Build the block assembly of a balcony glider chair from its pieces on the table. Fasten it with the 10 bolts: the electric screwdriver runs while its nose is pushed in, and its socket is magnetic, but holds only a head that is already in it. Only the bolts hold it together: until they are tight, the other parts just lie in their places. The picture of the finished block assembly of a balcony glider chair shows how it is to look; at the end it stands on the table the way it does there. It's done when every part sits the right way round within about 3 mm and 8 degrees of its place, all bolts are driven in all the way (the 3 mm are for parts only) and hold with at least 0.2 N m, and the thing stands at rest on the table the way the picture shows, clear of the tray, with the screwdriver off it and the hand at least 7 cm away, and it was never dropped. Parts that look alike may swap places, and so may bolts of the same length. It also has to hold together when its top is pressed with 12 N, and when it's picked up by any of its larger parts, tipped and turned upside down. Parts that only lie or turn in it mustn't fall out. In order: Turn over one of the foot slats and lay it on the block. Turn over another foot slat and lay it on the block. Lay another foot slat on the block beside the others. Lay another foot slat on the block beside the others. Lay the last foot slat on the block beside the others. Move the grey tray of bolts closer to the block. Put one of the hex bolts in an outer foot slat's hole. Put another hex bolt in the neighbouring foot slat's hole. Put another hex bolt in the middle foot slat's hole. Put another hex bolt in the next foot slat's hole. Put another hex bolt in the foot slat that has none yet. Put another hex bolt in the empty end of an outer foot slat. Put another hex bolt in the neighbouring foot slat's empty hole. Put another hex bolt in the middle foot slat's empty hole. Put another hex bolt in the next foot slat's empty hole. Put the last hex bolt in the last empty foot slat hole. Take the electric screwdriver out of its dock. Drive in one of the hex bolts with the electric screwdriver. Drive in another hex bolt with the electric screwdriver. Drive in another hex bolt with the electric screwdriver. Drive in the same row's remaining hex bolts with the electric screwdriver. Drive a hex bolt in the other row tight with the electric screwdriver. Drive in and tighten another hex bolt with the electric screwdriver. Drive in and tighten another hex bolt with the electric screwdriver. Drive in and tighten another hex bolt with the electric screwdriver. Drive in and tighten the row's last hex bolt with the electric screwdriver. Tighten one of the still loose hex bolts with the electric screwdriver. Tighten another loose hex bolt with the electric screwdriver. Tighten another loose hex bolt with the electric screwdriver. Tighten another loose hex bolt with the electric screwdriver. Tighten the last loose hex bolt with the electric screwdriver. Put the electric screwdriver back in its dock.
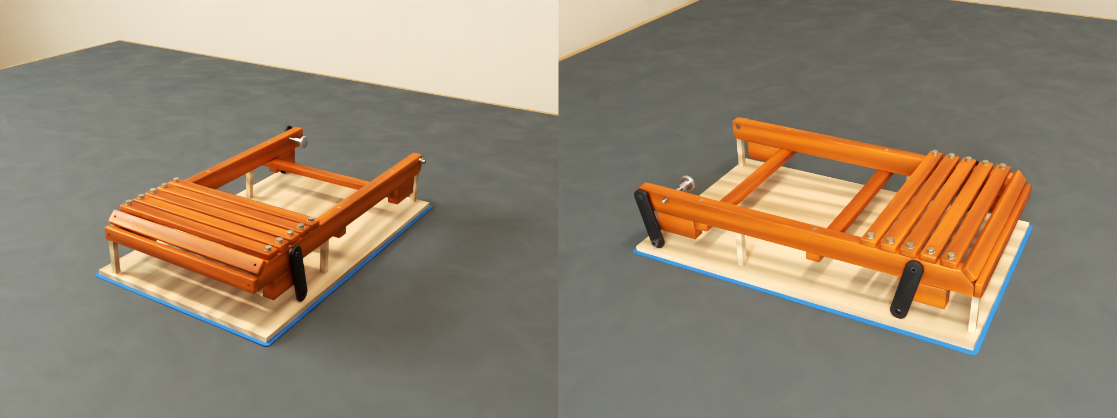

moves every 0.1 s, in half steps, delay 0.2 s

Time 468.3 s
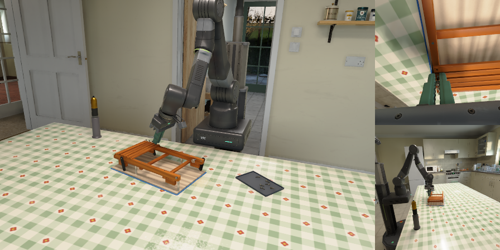C518 R470607518466591523445501417006e520473534

R502504502
R502504502
hold
hold
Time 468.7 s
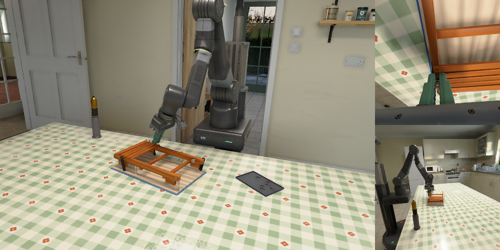C518 R470607518466591523445501417006e520474533

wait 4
R502498500
R504498500
hold
hold
hold
